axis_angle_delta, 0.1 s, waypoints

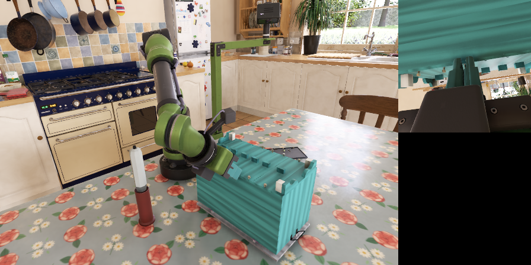R 370 -76 194, -6 71 -70, -100 -9 0, 6. Camera 718 -415 500, -75 53 -39, 59 80 -5

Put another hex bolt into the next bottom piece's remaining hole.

position: 0.2 0.1 -0.1; gripper: 0.0
